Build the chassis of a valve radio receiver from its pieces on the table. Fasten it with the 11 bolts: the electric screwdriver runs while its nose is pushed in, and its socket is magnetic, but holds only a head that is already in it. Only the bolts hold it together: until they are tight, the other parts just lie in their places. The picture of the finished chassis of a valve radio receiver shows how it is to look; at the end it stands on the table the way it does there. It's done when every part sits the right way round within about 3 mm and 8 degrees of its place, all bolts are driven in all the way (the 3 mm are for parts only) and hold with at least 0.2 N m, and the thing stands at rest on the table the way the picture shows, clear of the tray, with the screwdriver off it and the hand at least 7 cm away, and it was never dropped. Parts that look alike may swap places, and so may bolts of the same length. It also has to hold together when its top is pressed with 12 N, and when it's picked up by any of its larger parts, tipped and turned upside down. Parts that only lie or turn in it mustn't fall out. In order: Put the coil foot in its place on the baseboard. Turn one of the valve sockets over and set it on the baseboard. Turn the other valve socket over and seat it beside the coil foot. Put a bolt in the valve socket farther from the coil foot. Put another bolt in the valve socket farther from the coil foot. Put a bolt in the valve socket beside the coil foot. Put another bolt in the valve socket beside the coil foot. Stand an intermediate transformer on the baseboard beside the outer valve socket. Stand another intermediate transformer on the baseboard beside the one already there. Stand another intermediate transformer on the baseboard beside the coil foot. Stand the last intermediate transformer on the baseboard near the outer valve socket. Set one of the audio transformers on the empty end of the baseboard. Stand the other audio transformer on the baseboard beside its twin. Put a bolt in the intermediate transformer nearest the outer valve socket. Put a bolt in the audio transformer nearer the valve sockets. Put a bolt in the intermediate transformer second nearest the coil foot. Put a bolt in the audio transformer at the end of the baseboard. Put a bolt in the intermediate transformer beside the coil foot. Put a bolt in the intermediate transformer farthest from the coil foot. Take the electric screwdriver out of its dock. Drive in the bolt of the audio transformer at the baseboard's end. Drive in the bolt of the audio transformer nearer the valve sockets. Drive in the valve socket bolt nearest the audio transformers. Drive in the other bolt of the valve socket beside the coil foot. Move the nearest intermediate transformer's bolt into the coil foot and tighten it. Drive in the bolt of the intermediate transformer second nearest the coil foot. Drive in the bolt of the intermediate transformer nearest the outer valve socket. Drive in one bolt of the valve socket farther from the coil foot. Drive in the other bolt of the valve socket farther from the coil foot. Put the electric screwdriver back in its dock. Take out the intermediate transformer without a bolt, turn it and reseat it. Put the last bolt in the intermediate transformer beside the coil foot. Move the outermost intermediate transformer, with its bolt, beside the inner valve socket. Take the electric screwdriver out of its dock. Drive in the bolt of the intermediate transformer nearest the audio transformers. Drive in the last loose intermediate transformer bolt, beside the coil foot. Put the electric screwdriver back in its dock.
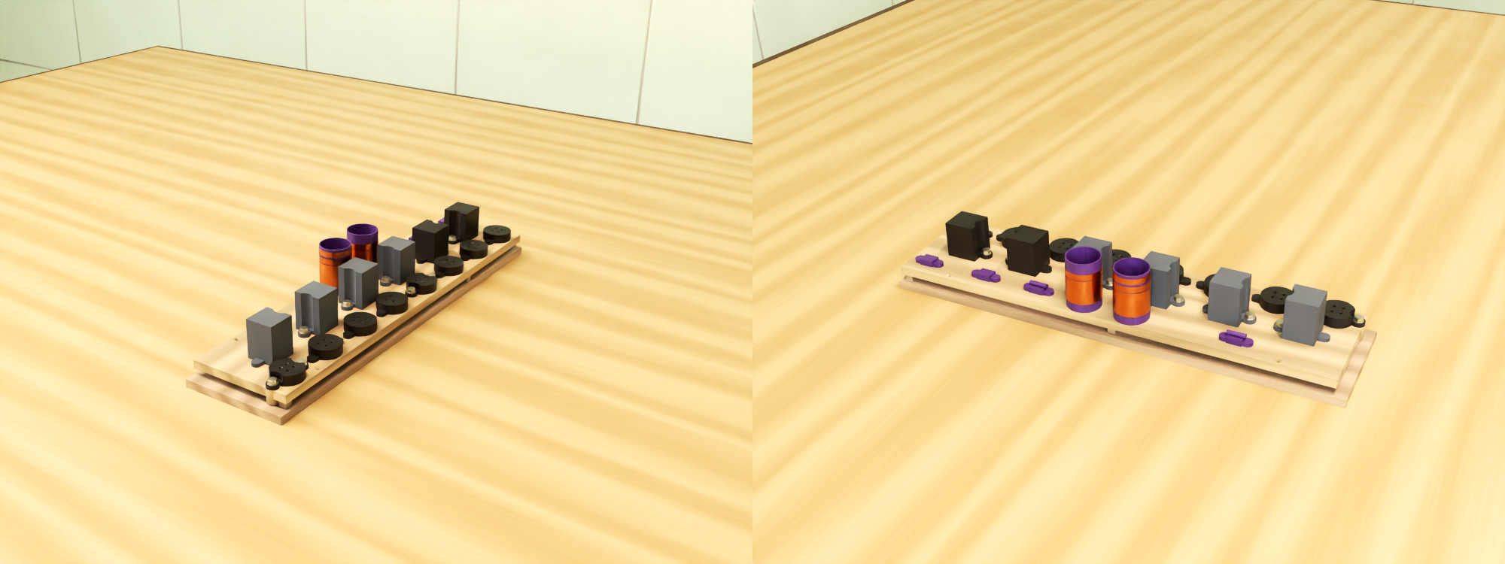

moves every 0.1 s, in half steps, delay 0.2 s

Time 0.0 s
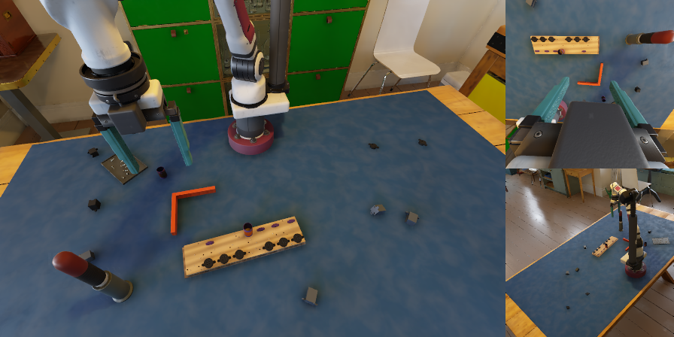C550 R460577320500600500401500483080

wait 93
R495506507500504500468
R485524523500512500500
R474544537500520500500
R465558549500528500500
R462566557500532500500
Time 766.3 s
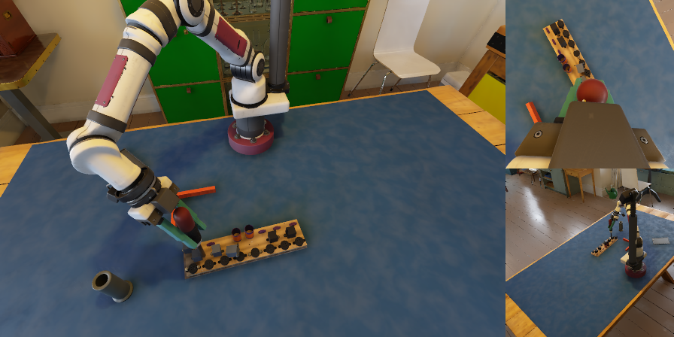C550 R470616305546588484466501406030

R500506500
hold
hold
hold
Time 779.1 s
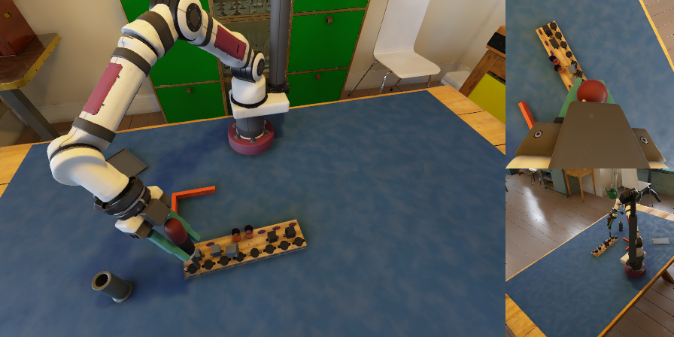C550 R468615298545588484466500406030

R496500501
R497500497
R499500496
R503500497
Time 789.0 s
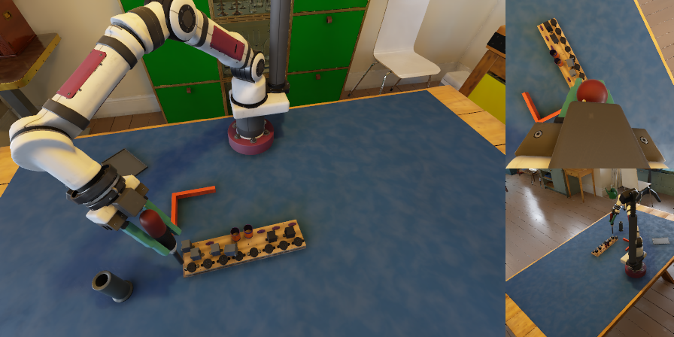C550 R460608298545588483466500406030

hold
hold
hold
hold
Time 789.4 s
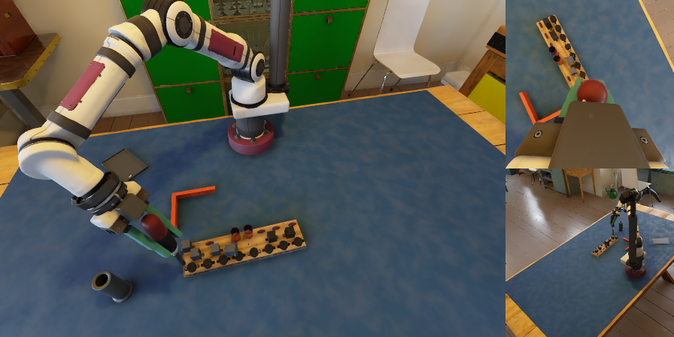C550 R459612299546587484466500406030

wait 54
R499500498
R501500494
R501502492
R502502490
R502502493
R502502496
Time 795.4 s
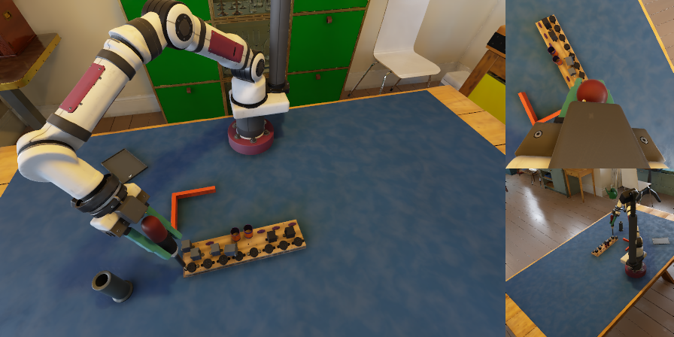C550 R459612298546587484466501406030

R502502499
R500502500
R500504500
R497504500
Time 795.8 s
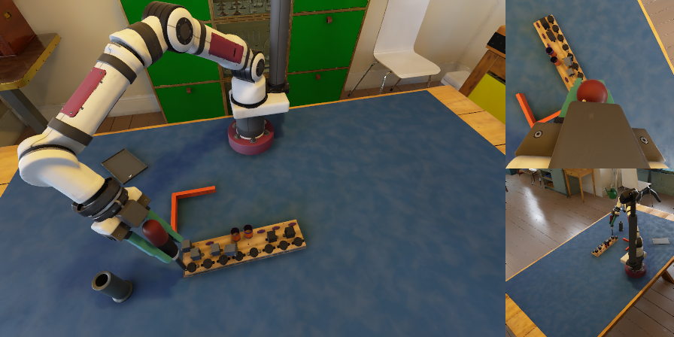C550 R460613297546587484466500406030

R496504498
R499504498
R502502499
R504502502
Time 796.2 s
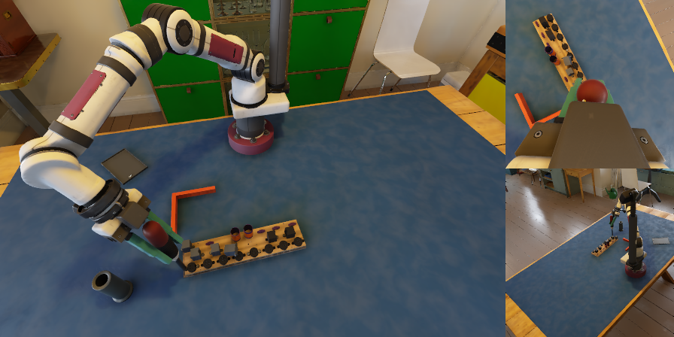C550 R459614296546587484466501406030

R504502505
R501502504
R497502503
R496502498
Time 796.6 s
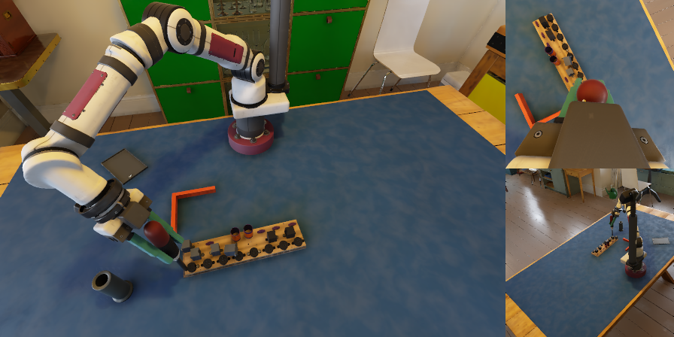C550 R460614297546587484466500406030

R497500497
R500498497
R503496500
hold
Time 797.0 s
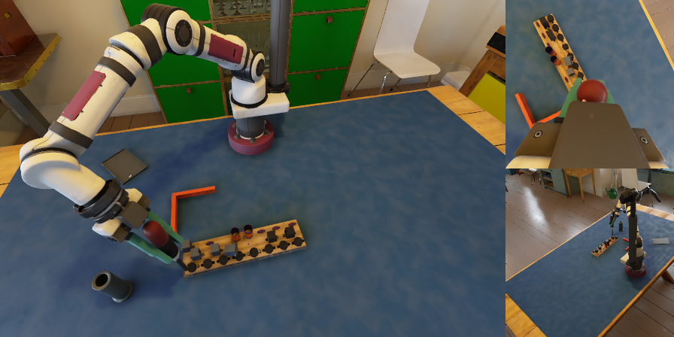C550 R460614297547587484466501406030

R500500500
R500502500
R498504501
R500504500
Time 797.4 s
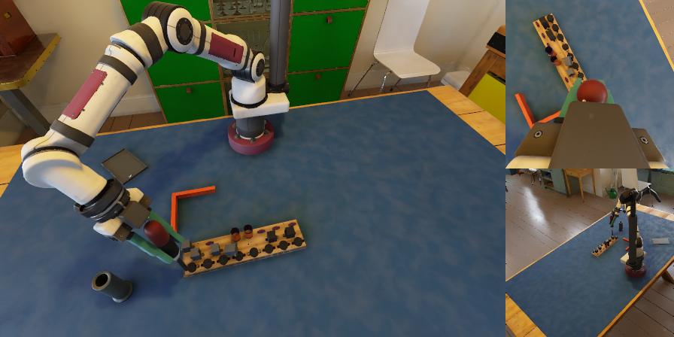C550 R460614297546587484466501406030

R500506500
hold
R499506498
hold
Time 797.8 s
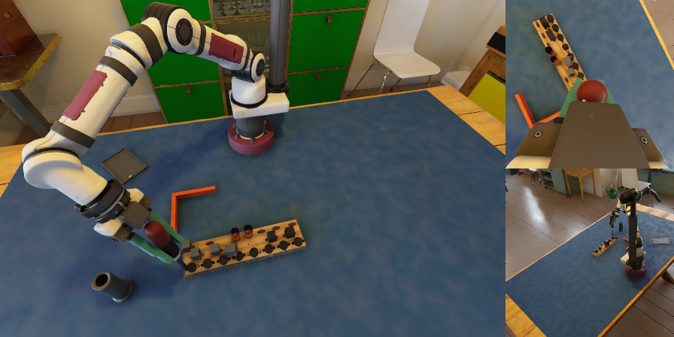C550 R460615297546587484466501406030

hold
R500506500
hold
hold
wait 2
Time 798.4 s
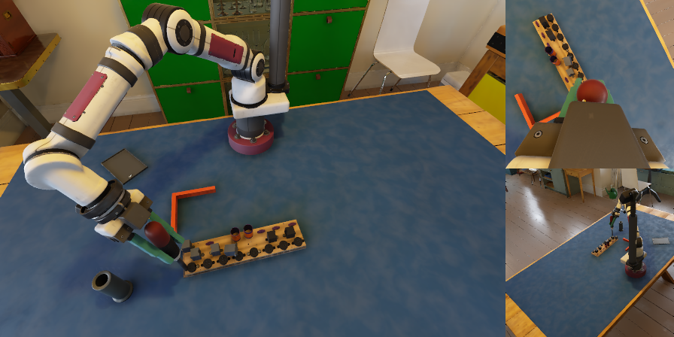C550 R460615297546587484466501406030

hold
R500506500
R499508498
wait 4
R500508500
hold
hold
R500498500
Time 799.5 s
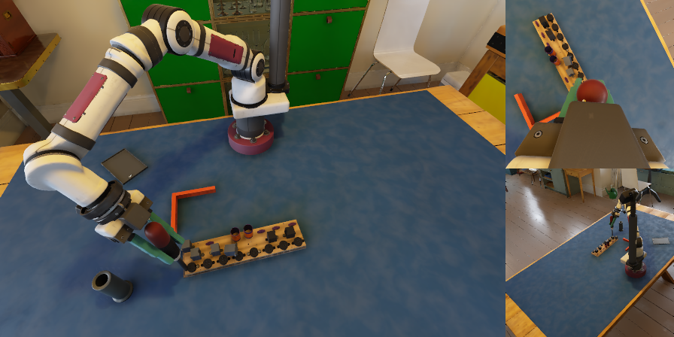C550 R460615297546587484466501406030

hold
hold
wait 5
R499500498
hold
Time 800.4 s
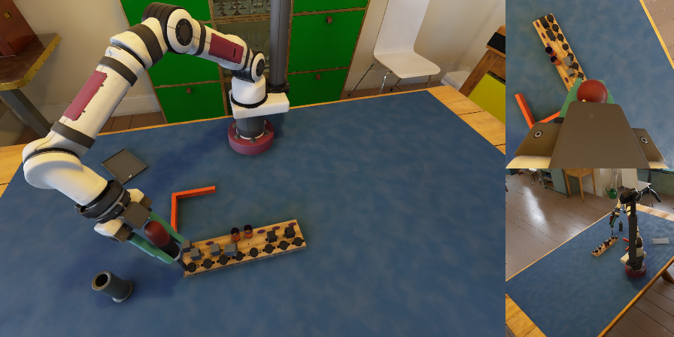C550 R460615297546587484466501406030

R499500498498500501500
hold
hold
hold
hold
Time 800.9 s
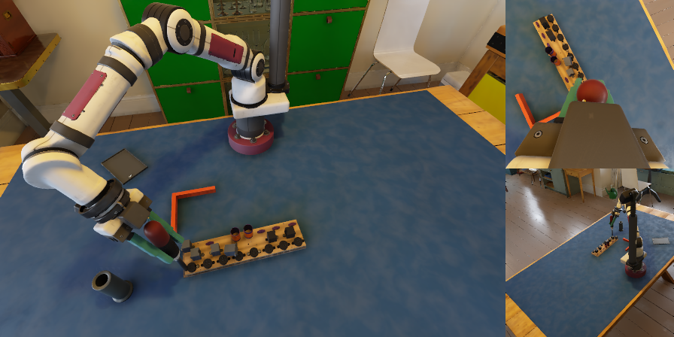C550 R460614297546587484466501406030

hold
hold
hold
R500496500
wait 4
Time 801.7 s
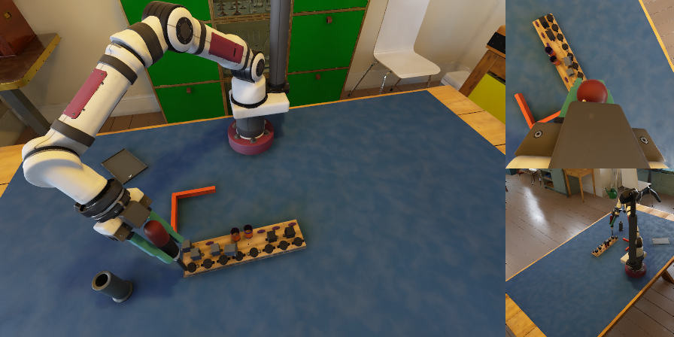C550 R460614297546587484466500406030

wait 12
R499500498
R500502500
hold
R500502503
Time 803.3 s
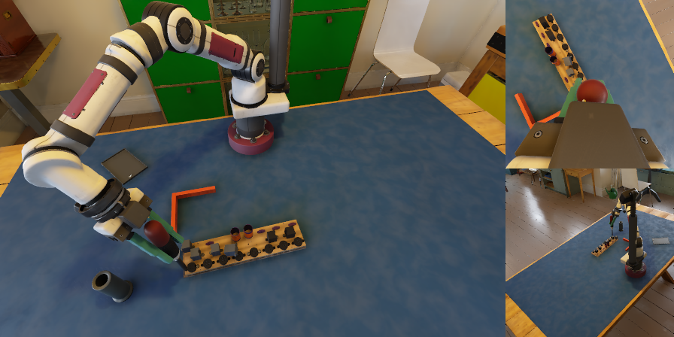C550 R460614297546587484466500406030

R497502503
R494502499
hold
R499502496
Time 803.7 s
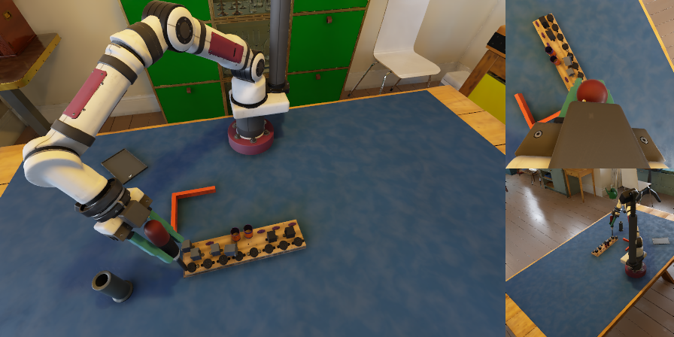C550 R460614297546587483466500406030

R502502496
R504500499
R503498503
R500496503
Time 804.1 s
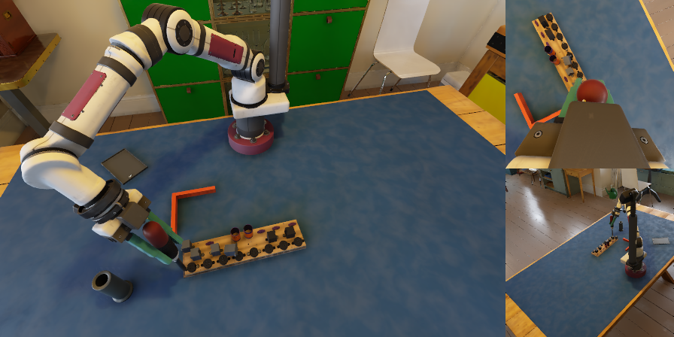C550 R459614296546588484466500406030

hold
R500500500
R500504500
R500504500
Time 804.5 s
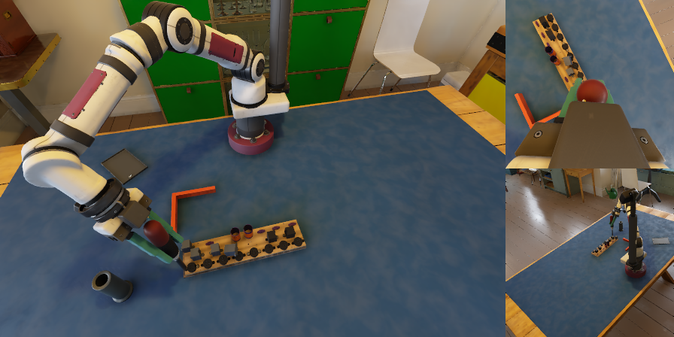C550 R460614297546587484466500406030

R500506500
R501508502
hold
R503506500
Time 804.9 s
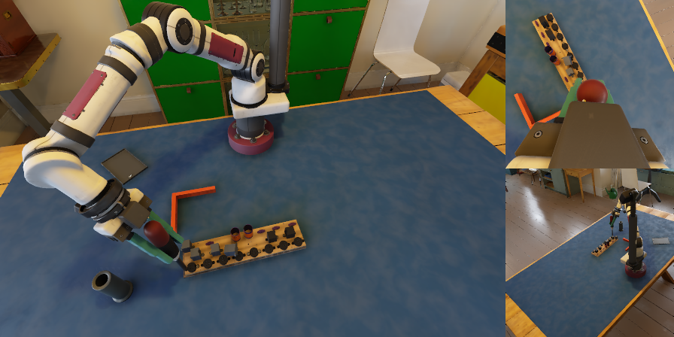C550 R460615297546587484466500406030

hold
R502506499
hold
hold
